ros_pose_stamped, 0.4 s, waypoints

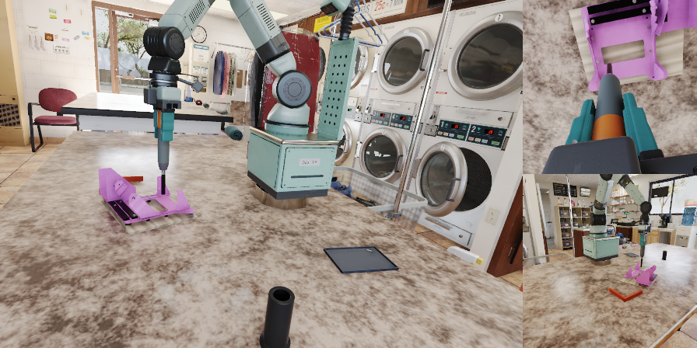R 414 53 231, 1 0 -100, 31 -95 0, 30. Camera 500 835 371, -42 -86 -28, -91 41 10
pose: {position: {x: 0.4138, y: 0.0532, z: 0.2306}, orientation: {x: 0.988, y: 0.156, z: 0.003, w: 0.002}}
gripper: {position: 0.0296}

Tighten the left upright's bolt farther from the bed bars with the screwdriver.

pose: {position: {x: 0.4090, y: 0.0742, z: 0.2250}, orientation: {x: 0.985, y: 0.174, z: 0.000, w: -0.001}}
gripper: {position: 0.0000}
